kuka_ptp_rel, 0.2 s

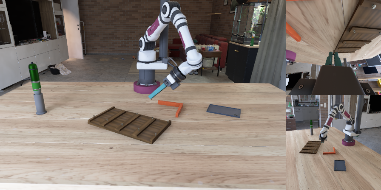R joints -27 50 92 -62 89 -43, 360 28 91, -15 -70 -69, 92 -36 17, 6. Camera 1231 17 410, -94 -3 -34, -3 100 0

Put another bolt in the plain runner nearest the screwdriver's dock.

PTP_REL {A1 2.50, A2 5.16, A3 -4.14, A4 -6.61, A5 7.20, A6 -5.94}
GRIP(3.2)
